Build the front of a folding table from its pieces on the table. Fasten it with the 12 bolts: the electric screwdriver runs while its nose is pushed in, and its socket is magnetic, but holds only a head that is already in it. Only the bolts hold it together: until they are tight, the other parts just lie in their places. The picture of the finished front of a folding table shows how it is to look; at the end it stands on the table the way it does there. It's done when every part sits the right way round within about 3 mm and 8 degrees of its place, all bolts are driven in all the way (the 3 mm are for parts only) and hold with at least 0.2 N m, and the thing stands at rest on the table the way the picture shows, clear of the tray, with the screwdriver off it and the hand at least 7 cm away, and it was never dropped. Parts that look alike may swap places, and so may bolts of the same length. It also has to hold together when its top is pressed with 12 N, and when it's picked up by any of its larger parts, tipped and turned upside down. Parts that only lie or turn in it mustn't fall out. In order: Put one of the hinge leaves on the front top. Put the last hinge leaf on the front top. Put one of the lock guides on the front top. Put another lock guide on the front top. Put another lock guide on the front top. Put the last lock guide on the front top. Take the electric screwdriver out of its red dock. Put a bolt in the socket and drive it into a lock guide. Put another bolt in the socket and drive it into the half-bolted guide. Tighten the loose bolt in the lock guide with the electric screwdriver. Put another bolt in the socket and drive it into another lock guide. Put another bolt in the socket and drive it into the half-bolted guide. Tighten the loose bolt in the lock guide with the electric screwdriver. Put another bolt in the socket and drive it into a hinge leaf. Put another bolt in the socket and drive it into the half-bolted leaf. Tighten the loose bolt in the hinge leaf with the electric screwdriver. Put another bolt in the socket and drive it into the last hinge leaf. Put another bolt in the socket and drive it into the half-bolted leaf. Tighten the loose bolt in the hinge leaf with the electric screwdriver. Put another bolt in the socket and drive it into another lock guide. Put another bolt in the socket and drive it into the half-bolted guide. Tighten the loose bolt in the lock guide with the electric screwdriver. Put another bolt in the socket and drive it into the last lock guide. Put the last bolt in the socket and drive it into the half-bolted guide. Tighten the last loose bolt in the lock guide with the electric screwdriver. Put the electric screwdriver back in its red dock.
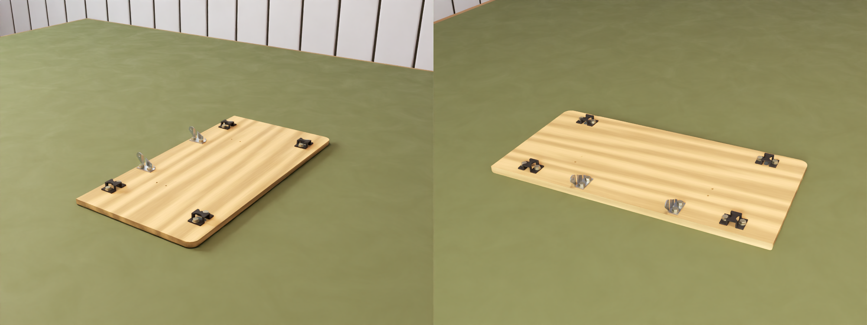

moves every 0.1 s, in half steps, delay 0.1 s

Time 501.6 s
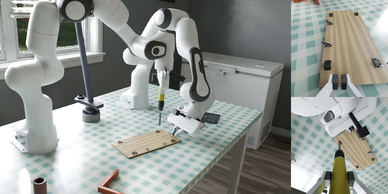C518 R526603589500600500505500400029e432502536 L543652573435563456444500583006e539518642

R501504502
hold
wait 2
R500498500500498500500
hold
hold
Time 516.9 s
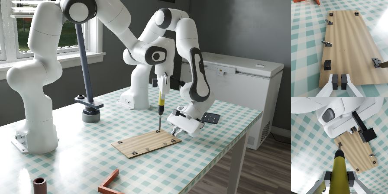C518 R527609589500600499507500400029e434504538 L544652573436563456444500583006e539518642

R500504500
hold
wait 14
R500500500
R500502500
R500504500
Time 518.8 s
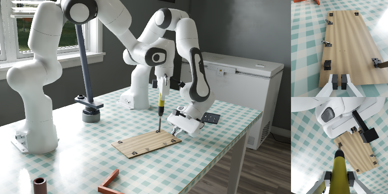C518 R527610589500600499507500400029e435504538 L544652573436563456444500583006e539518642

hold
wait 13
L500502500
L500506500
L500508500
L500506500
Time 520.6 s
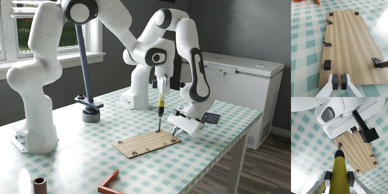C518 R527611589500600500507500400029e435504538 L544652573436563456444500583006e539518641

L500506500
L500506500
L500508500
hold
hold
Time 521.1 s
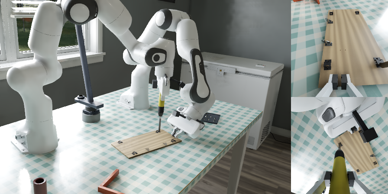C518 R527611589500600500507500400029e435504538 L544653572436563456444501583006e540519641

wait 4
L497508502502500499500
hold
hold
L500508503
R500502500
R500506500
R500508500
R500508500 L500510503
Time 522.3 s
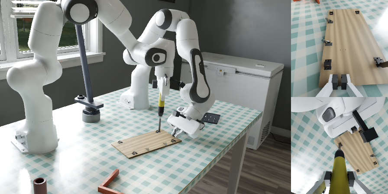C518 R527611589500600500507500400029e435504538 L544653573436563456444501583006e540519641

hold
L497510502
R500506500
hold
hold
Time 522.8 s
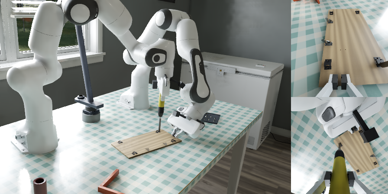C518 R527611589499600499507500400029e436504538 L544653573436563456444501583006e540519641

hold
hold
hold
hold
hold
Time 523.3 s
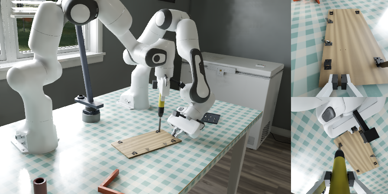C518 R527611589499600499507499400029e436504538 L544653573436563456444501583006e540519641

hold
hold
hold
hold
R500502500
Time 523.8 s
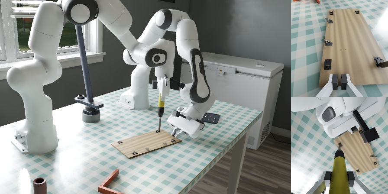C518 R527611589499600499507499400029e436504538 L544653573436563456444501583006e540519641

R500498500
hold
R500500500
R500498500
hold
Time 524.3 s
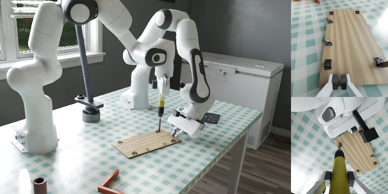C518 R527611589500600499507500400029e436504538 L544653573436563456444501583006e540519641

hold
hold
hold
hold
hold
hold
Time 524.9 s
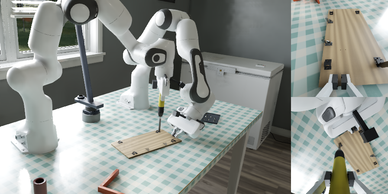C518 R527611589500600500507500400029e436504538 L544653573436563456444501583006e540519641

hold
hold
hold
hold
hold
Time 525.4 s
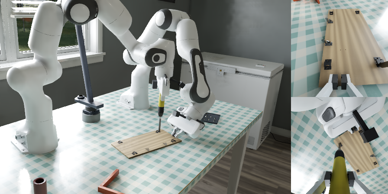C518 R527611589500600499507500400029e436504538 L544653573436563456444501583006e540519641

hold
hold
hold
hold
hold
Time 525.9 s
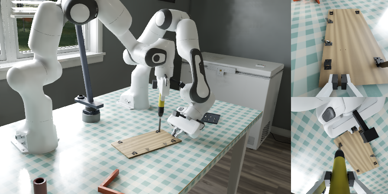C518 R527611589500600500507500400029e436504538 L544653573436563456444501583006e540519641

hold
hold
R500492500 L497512502
R500486500 L498514501
R500480500
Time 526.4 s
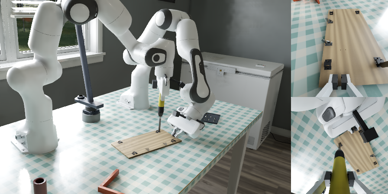C518 R527610589500600500507500400029e435504538 L544653572436563456444501583006e540519641

R499478498
R499472498
R502466499
R502466499 L496510505
R500470500 L496504505
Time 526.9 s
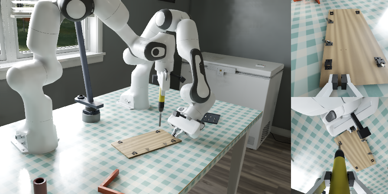C518 R527603589500600500507500400029e432502539 L544653572436563456444501583006e540519641

R500474500 L497496502
R500480500 L498488501499502498500
L504480505493510490500
L510478510487516485500
L516482516483520480500
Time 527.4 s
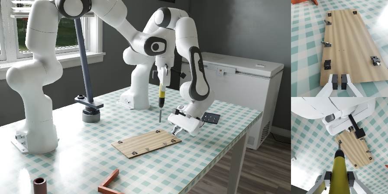C518 R527599589500600500507500400029e429500540 L544650574437564457448506585006e538517642

L520488520482524478503
L521490522484526477500
L522492524484526477500
L522492521484526477500
L524494522485526479500
